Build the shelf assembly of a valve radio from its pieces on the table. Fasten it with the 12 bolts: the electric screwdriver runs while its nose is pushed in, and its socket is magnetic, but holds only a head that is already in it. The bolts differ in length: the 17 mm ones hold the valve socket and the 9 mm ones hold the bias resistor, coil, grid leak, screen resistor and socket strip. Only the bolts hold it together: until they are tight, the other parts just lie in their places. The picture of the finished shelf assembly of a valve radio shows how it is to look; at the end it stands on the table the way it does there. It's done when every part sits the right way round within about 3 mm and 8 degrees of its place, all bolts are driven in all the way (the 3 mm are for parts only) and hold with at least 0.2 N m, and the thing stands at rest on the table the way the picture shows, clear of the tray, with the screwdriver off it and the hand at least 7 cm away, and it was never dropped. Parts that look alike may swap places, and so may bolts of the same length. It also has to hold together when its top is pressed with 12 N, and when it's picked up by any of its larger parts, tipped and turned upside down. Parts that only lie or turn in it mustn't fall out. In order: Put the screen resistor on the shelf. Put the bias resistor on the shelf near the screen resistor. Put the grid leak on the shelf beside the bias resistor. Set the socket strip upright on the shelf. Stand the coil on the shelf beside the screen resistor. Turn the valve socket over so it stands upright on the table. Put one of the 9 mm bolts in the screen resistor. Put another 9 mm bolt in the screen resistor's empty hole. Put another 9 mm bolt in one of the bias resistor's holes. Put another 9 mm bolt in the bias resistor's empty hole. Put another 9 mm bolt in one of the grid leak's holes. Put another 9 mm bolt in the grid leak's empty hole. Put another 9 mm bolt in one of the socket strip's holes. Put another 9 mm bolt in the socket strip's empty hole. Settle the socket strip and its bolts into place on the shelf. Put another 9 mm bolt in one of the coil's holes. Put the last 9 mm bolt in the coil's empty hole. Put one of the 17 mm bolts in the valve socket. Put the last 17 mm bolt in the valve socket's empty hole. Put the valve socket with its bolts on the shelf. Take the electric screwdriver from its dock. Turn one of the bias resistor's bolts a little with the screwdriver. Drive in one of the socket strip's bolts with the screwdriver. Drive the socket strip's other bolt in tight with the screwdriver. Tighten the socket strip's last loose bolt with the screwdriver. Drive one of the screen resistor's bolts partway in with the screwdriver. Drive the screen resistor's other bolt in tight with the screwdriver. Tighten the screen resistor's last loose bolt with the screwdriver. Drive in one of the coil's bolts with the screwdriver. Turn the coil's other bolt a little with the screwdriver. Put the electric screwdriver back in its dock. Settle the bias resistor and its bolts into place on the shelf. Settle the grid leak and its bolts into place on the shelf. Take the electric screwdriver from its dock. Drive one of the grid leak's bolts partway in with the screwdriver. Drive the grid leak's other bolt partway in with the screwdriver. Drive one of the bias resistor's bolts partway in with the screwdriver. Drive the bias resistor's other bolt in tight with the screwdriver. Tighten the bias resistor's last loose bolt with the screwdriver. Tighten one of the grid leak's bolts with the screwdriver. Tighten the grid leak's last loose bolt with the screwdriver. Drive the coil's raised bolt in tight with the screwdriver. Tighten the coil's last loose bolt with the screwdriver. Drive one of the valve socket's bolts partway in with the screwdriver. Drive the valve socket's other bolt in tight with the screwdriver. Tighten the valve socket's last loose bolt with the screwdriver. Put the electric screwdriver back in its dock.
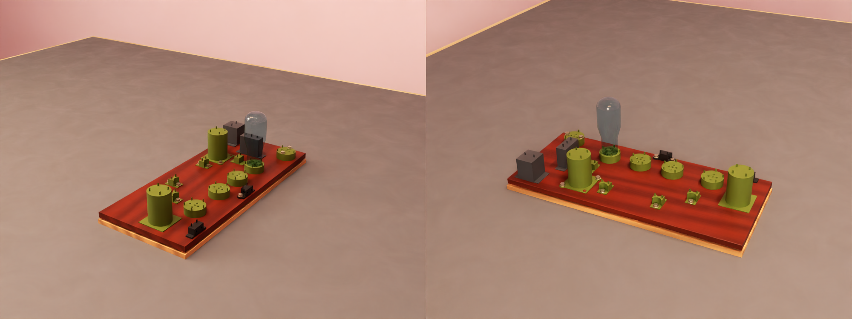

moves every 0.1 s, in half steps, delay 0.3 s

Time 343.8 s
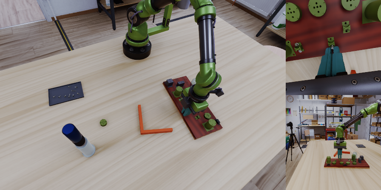C555 R556641327500600500538500408005e544544394

hold
R500500500
hold
hold
R500502500
R500504500
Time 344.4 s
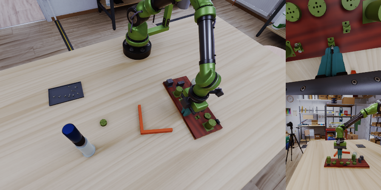C555 R556641327500600500538500408005e544545393

R500506500
hold
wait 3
Re493498495
hold
hold
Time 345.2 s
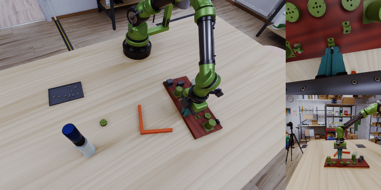C555 R556642327500600500538500408005e544545393

R500500500
R500498500
hold
R500500500
R500502500
R500504500
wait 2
